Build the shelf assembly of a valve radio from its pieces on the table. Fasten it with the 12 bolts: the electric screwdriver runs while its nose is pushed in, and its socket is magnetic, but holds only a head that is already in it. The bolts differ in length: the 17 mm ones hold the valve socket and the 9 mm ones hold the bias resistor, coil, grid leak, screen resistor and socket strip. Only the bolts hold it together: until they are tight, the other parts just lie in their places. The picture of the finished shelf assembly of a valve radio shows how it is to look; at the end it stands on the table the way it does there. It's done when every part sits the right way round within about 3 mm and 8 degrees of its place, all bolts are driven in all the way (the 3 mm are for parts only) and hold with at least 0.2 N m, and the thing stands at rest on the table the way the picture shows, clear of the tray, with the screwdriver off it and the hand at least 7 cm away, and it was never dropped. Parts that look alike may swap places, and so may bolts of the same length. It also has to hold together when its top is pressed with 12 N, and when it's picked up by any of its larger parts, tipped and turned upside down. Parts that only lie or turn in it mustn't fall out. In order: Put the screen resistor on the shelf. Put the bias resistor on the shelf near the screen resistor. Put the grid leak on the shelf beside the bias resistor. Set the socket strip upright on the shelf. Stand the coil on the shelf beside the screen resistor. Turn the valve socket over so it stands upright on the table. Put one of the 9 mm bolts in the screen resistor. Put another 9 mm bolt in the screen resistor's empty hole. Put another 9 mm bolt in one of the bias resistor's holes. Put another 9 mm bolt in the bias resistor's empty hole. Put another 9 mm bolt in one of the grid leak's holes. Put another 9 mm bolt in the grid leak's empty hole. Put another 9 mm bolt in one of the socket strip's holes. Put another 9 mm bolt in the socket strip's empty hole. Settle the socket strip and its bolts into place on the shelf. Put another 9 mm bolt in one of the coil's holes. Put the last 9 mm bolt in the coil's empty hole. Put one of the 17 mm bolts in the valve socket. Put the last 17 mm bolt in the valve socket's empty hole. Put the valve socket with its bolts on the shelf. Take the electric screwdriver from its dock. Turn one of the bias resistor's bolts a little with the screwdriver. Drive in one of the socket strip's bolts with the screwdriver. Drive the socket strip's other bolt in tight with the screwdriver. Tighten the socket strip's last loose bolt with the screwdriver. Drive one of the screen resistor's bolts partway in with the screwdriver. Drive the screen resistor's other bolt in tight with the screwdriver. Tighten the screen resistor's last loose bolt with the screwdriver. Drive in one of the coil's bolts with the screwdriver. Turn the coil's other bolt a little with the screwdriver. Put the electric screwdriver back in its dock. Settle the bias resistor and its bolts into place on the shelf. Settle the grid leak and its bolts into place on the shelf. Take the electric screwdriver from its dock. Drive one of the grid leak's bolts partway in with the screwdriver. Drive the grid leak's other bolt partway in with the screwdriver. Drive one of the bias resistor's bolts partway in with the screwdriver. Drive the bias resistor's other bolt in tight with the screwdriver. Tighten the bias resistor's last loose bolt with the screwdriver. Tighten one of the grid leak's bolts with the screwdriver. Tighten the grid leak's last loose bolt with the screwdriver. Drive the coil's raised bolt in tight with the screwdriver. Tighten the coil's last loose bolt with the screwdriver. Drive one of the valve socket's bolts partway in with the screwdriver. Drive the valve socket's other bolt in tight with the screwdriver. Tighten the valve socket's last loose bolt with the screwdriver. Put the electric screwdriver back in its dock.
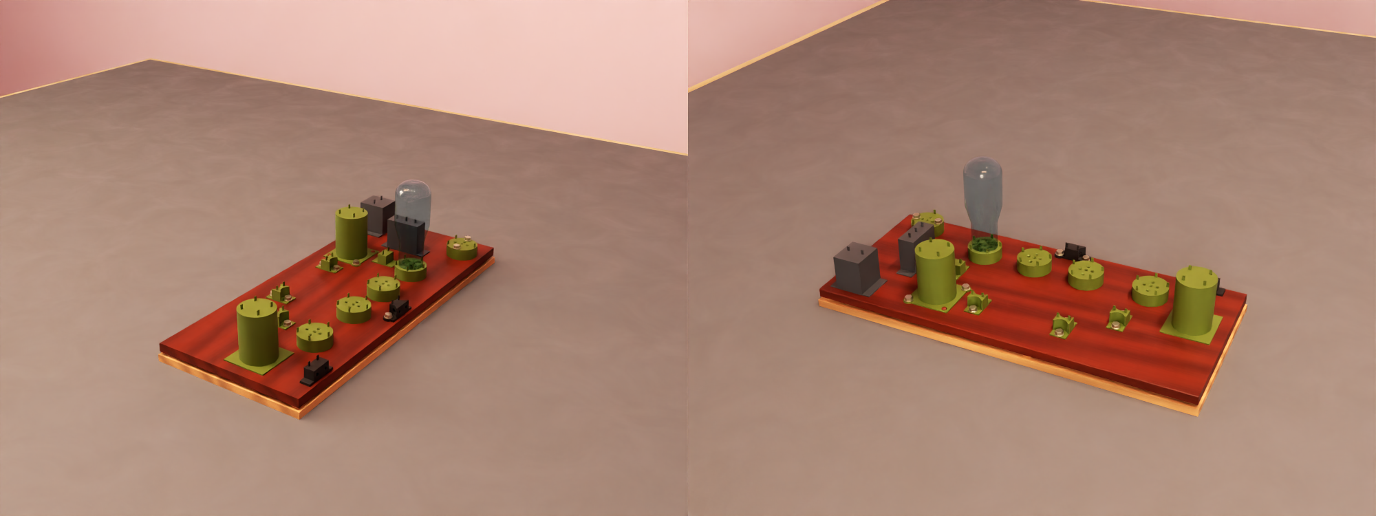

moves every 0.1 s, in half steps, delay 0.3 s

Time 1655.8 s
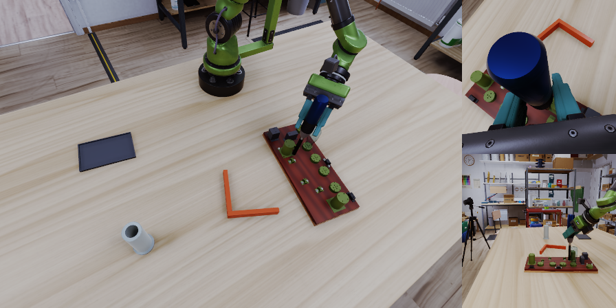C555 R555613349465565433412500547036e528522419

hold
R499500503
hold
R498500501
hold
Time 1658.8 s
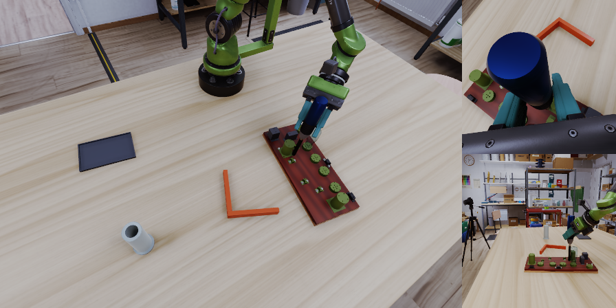C555 R555614349465565433412500547036e528523419

hold
R498506501
hold
hold
hold
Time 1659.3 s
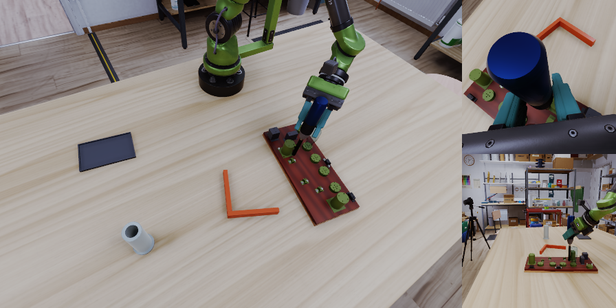C555 R555614349465565433411500546036e528523419

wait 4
Re498502492
hold
hold
R500506500
hold
hold
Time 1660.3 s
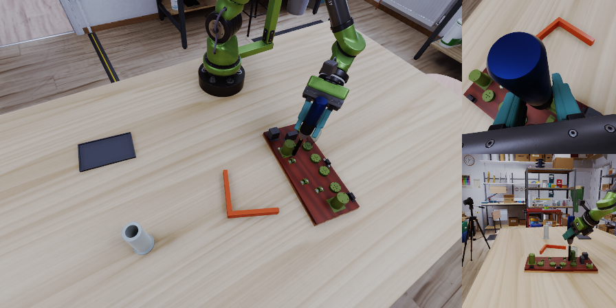C555 R555614349465565433412500547036e528523418

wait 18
R500500500
R498486501
R501466502
R504446503
R509432504
R511422508
R511422519500498500500
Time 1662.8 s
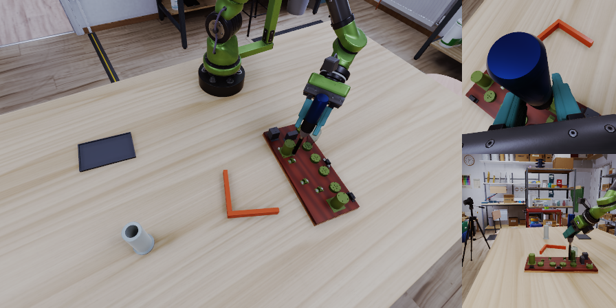C555 R555611349465565433412500547036e526522419

R510432543500494500500
R514458559499490498500
R519500565498488501500
R524532560498488501500
R519548547500490500500
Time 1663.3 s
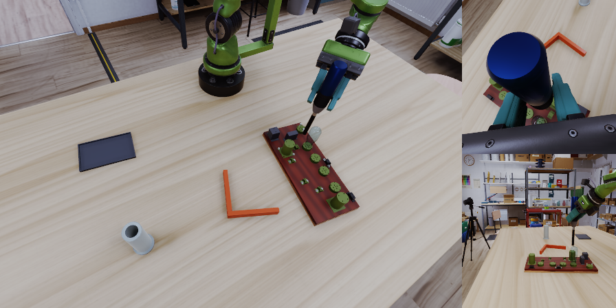C555 R557592354466566433411500545036e516518426

R512550530502490499500
R504544516502492499500
R502534508
R502520504500498500500
R501510502
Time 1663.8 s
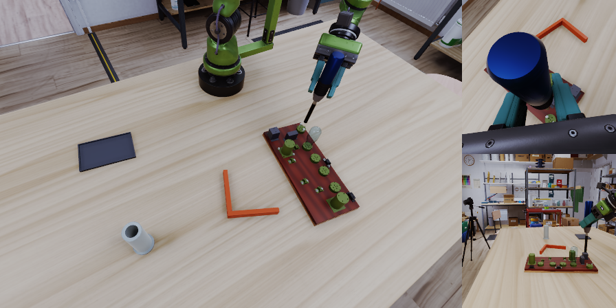C555 R562599368474565429406501535036e516518428

R500504500
hold
hold
hold
hold
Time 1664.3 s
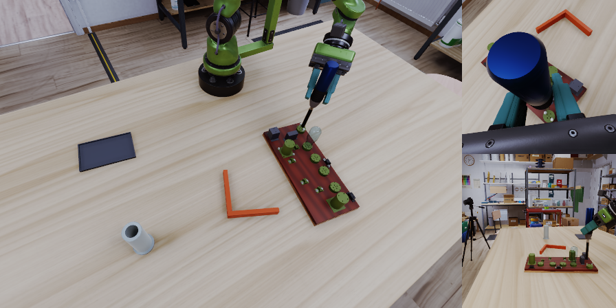C555 R562605369475566429406501533036e518518428

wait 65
R504502503
R509506504
R513508507
R513510507
R507510505
R504510503
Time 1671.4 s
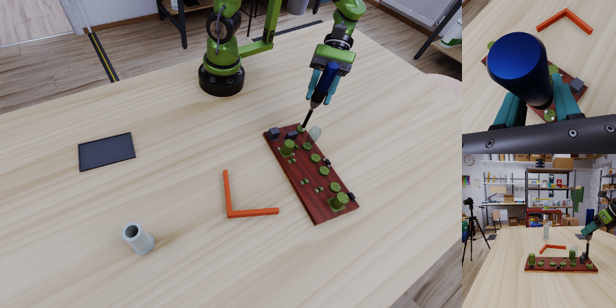C555 R563606369475566429406501533036e520519427

R501508502
R500506500
R500504500
R500502500
R500502500
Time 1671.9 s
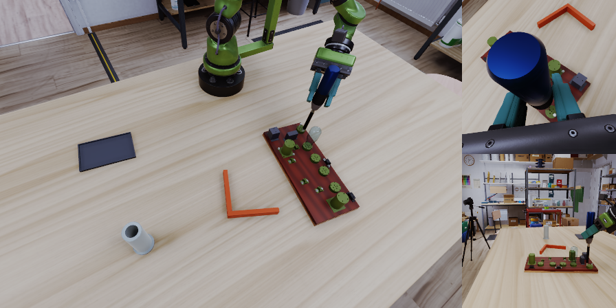C555 R565609370475566429406501533036e522519427

R500502500
R500502500
hold
R500500500
R500502500
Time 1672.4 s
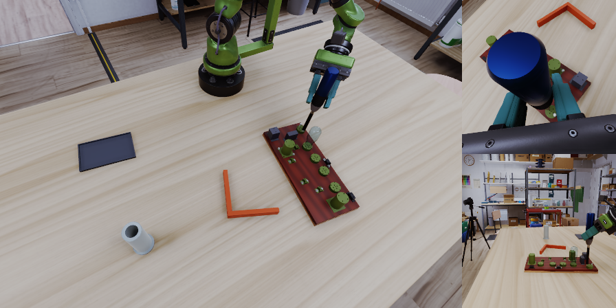C555 R565610370475566429406501533036e523520426

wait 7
R500504500
R500506500
R500508500
R500508500
hold
R497506499
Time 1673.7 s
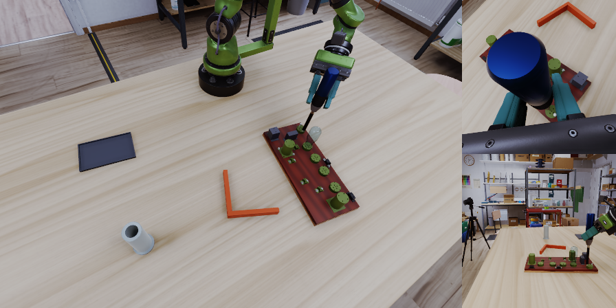C555 R565610370475566429406501533036e524520426

hold
hold
R500506500
hold
hold
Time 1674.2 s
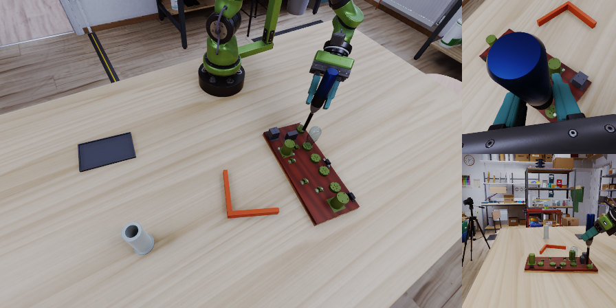C555 R565610370476566429406501533036e524520426

hold
hold
hold
hold
hold
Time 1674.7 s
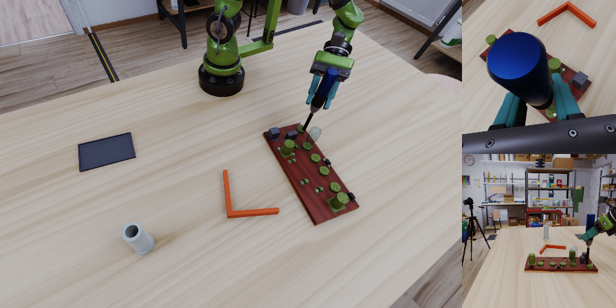C555 R565611370475565429406501533036e524520426

hold
hold
R499500498
R499498498
R498498501
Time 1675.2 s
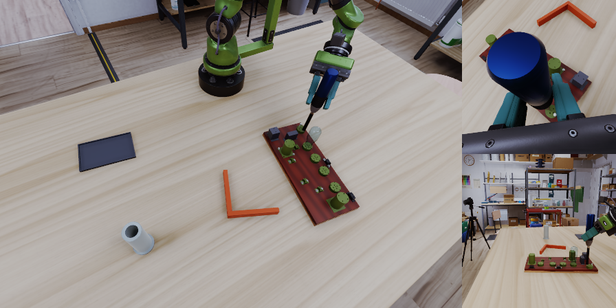C555 R565611370475566429406501533036e524520426

hold
R500500500
hold
hold
hold
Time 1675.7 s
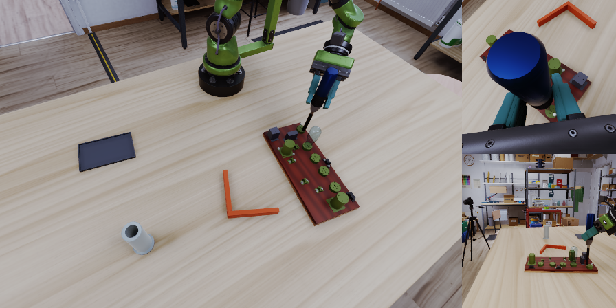C555 R565610370476566429406501533036e523520426

hold
hold
hold
hold
hold
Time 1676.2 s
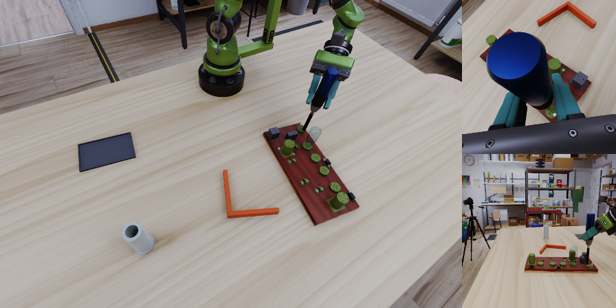C555 R565610370475566429406501533036e524520426

hold
hold
hold
hold
hold
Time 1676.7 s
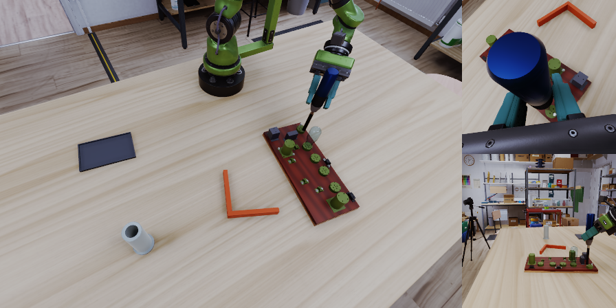C555 R565610370475566429406501533036e524520426

hold
hold
hold
hold
hold
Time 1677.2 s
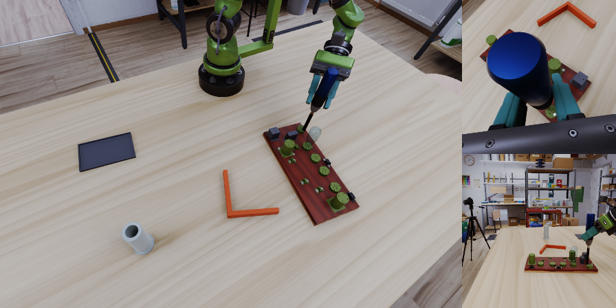C555 R565610370475566429406501533036e524520426

hold
hold
hold
hold
hold
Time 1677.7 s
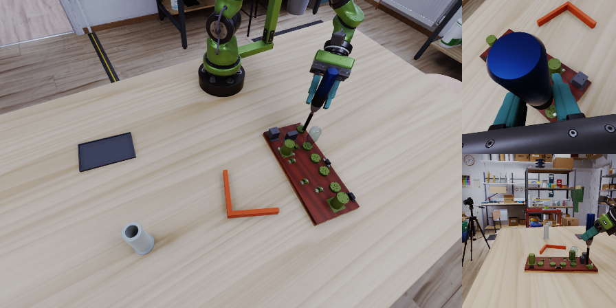C555 R565610370475566429406501533036e524520426

hold
hold
hold
hold
hold
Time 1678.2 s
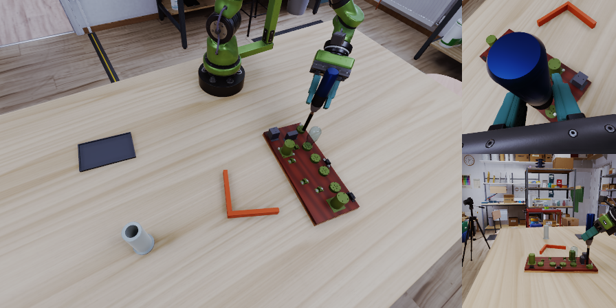C555 R565610370475566429406501533036e524520426

R500498500
R500484500
R498470501500498500500
R490462508500490500500
R482468512498484501500
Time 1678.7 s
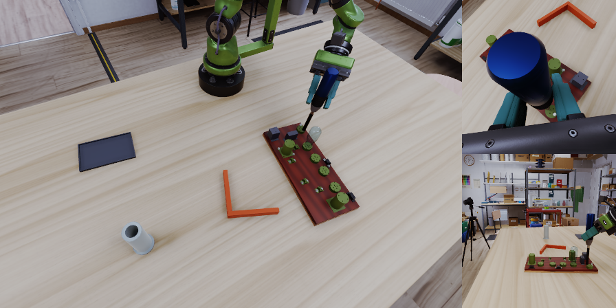C555 R565610370475566429406501533036e524520426

R481486511498482501500
R484506509500486500500
hold
R498502501500498500500
hold
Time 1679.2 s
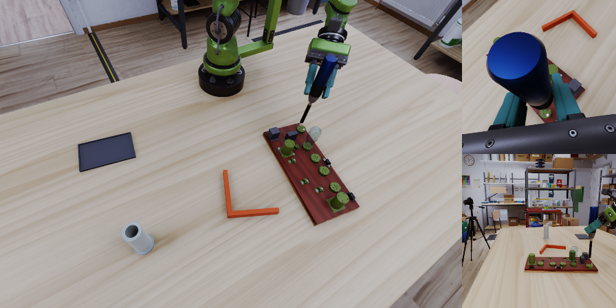C555 R561604372483565426403501522036e513517430

hold
hold
hold
hold
hold
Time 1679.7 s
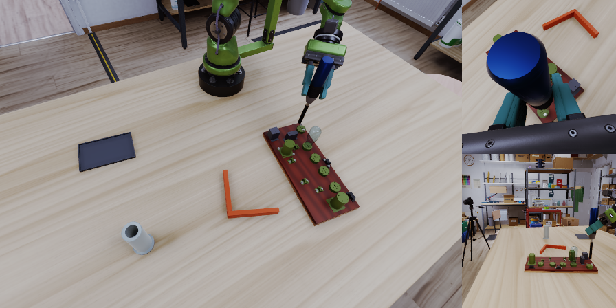C555 R561605372485565426402501521036e512517430

hold
hold
hold
hold
hold
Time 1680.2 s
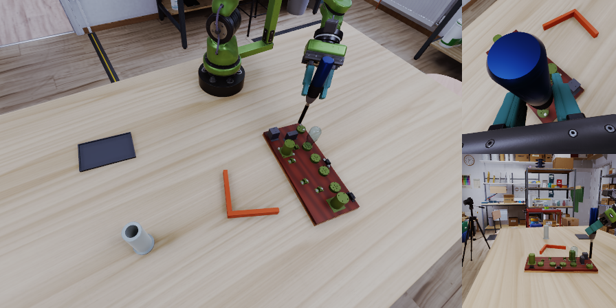C555 R561605372485565426402501521036e512517430

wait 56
R502500504
R509504509
R513508511
R513510511
R509512509
R505512504
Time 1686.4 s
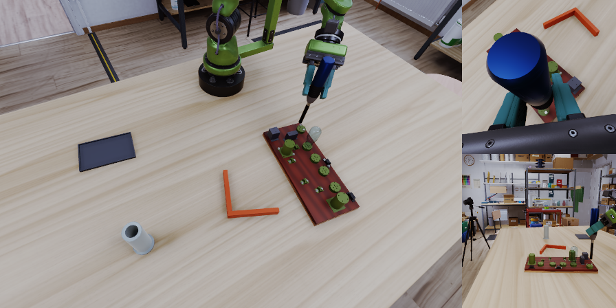C555 R562605374485565426402501521036e513517430

R503510501
R501506502
R500504500
R500502500
hold
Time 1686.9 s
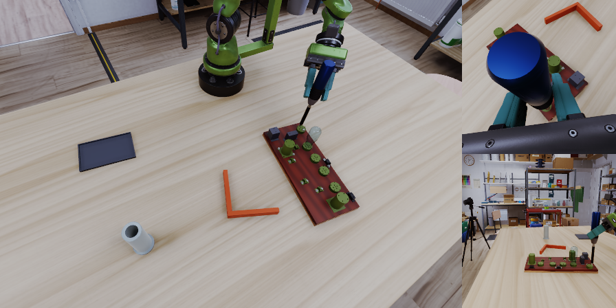C555 R564609375485565426402501521036e517518429

hold
R500500500
hold
hold
hold
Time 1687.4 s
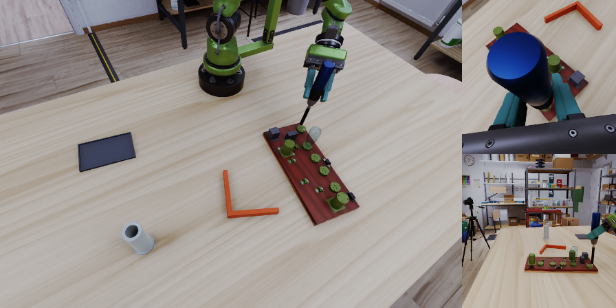C555 R564609375485565426402501521036e517518429

R499500503
hold
R498500501
R498500501
hold
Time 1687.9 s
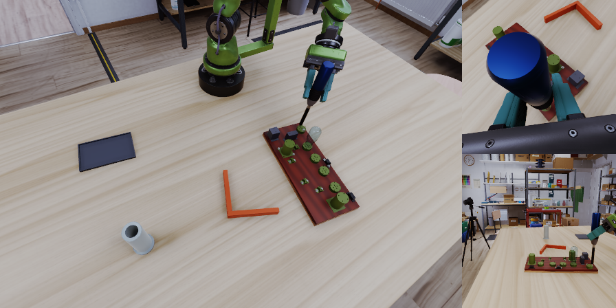C555 R564609375485566426402501521036e517518429

hold
hold
hold
R502500499
R502502499
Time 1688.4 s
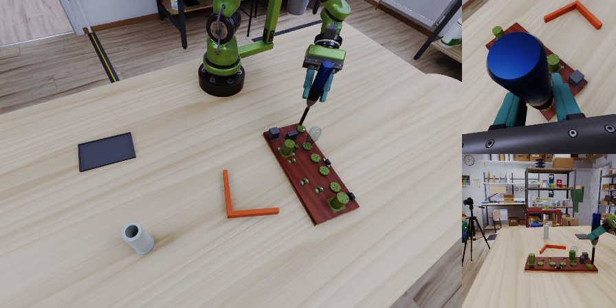C555 R563610375485565426402501521036e517518429

R500502500
hold
hold
hold
hold
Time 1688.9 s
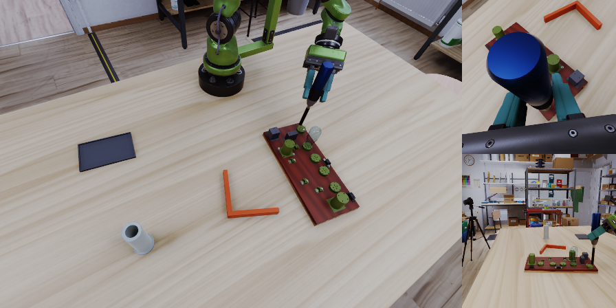C555 R564610375485565426402501521036e518518429

Re498500492
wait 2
R500506500
hold
R500508500
hold
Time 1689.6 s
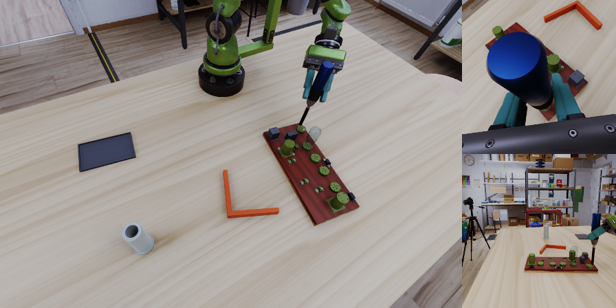C555 R564610375485565426402501520036e517518428

R499506498
R499506498
hold
hold
hold
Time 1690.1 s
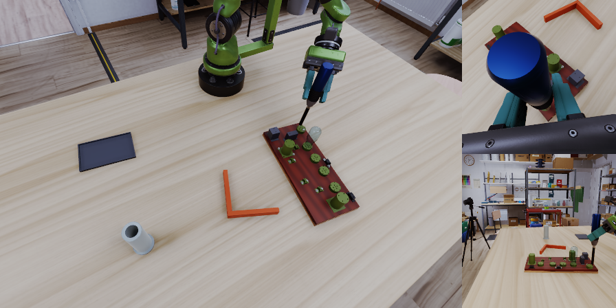C555 R564610375485565426402500520036e518518428

hold
hold
hold
hold
hold
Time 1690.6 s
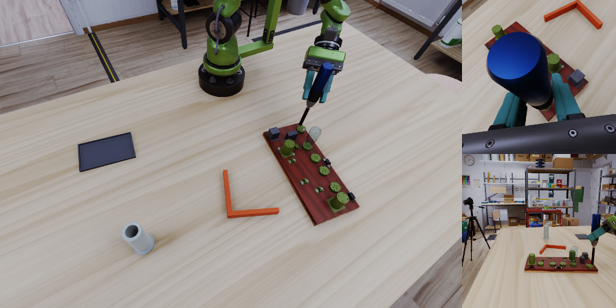C555 R564610375485565426402500520036e518518428

hold
hold
hold
R500502500
R500500500
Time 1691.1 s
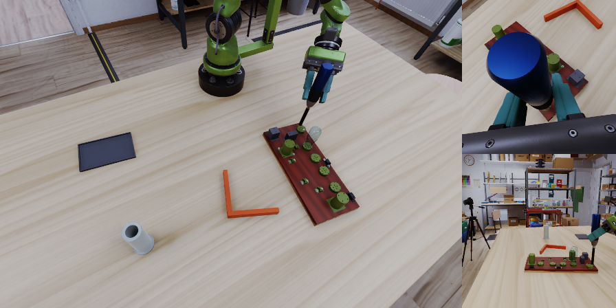C555 R564611375485565426402500520036e518518428

R500498500
hold
R499500498
hold
hold
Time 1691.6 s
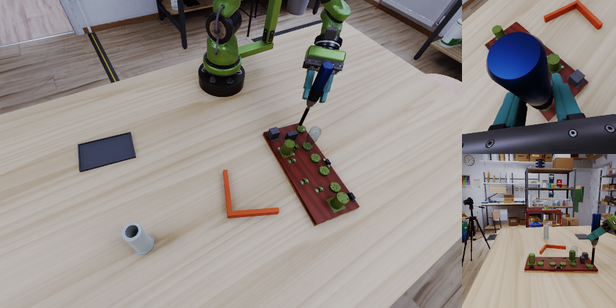C555 R564610375485565426402500520036e518518428

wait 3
R500502500
R501504502
R501508502
R500510500
hold
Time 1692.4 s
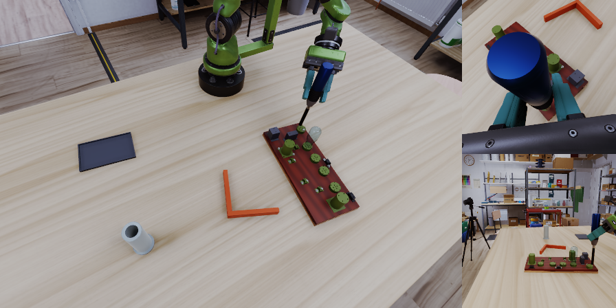C555 R563610375485566426402501521036e517518428

R500506500
hold
R500506500
hold
hold
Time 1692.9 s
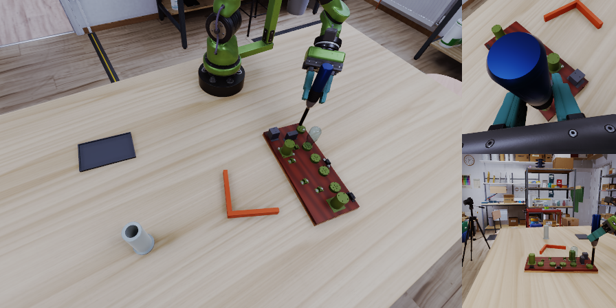C555 R564611375485565426402501521036e518518428

R500506500
hold
R500506500
hold
R500506500
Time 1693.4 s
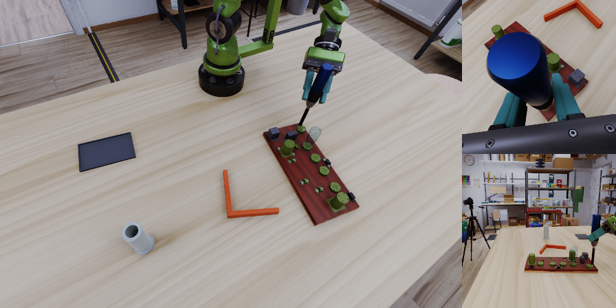C555 R564611375485565426402500521036e518518428

hold
R500506500
hold
R500506500
hold
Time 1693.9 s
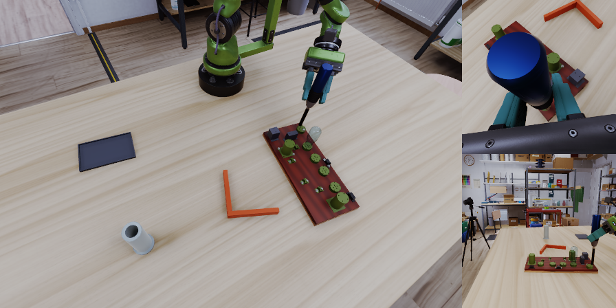C555 R564611375485565426402500521036e519518428

R500506500
hold
R500506500
hold
R500506500
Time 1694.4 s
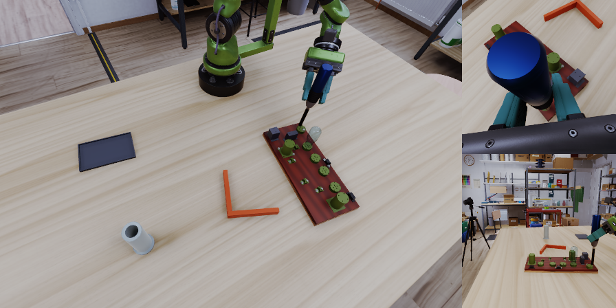C555 R564611375485565426402500521036e519518428

hold
R500506500
hold
R500506500
hold
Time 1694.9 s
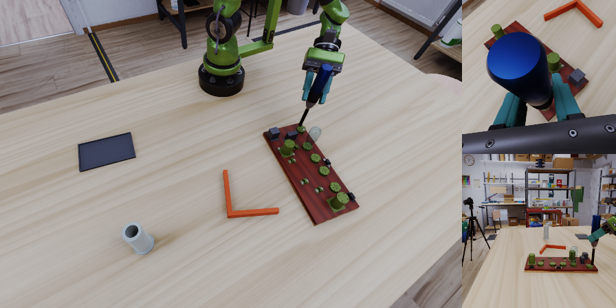C555 R564612375485565426402500521036e519518427

R500506500
hold
R500506500
hold
R500506500
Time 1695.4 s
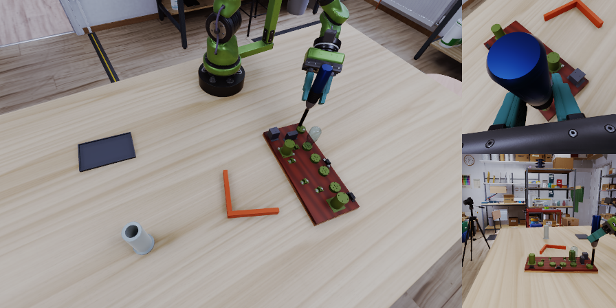C555 R564612375485565426402500521036e519518427

hold
R500506500
hold
R500506500
hold
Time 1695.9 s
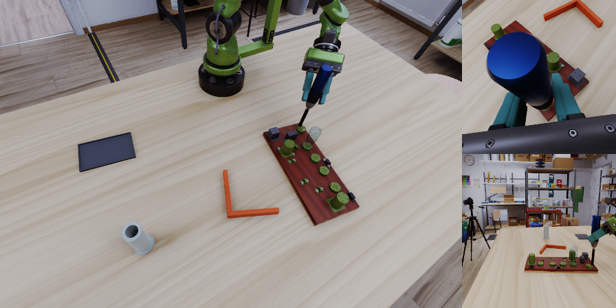C555 R564612375485565426402501521036e519518427

R500508500
hold
hold
hold
hold
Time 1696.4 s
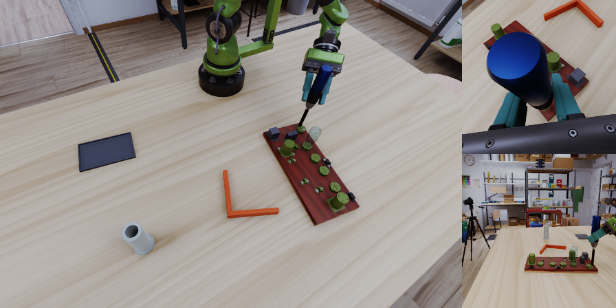C555 R564612375485565426402501520036e519518427

hold
hold
hold
hold
hold
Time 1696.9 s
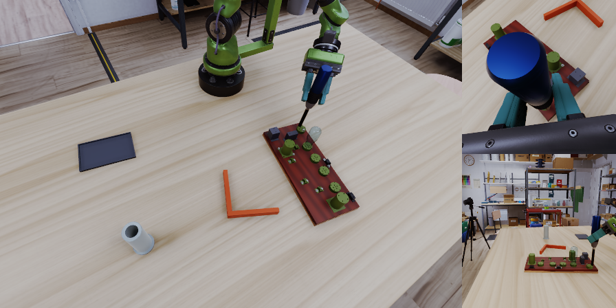C555 R564612375485565426402501521036e519518427

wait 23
R500502500
R500492500
R500478500
R499466498
R496458493
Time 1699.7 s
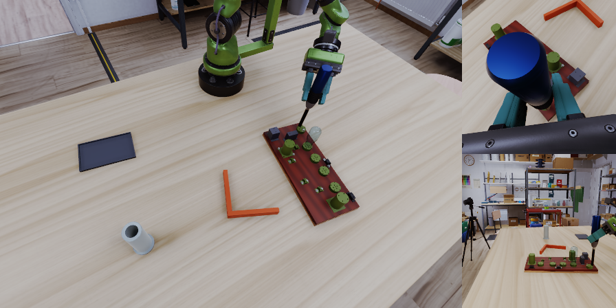C555 R564612375485565426402501521036e519518427

R492466481
R490478474
R493492474
R494502481
R497506490500498500500
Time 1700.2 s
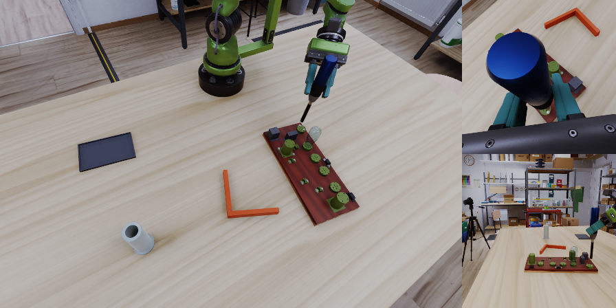C555 R562604373485566426402501521036e513517430

R499506498
R500504500
hold
hold
hold
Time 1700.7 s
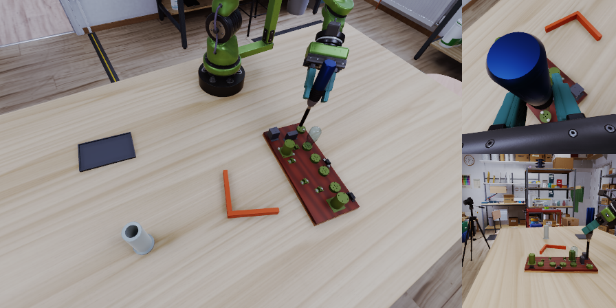C555 R561605369485566426402501520036e512517429

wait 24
R503500501
R511504503
R518508504
R521510505
R518512504
R511514503
R505512502
